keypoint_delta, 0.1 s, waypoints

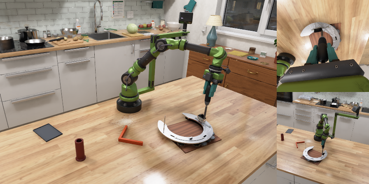R 398 516 1121, -13 99 -8, 54 0 -84, 31. Camera 747, 1 42 91, 100 -3 0

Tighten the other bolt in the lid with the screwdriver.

R500502500516500474483500526
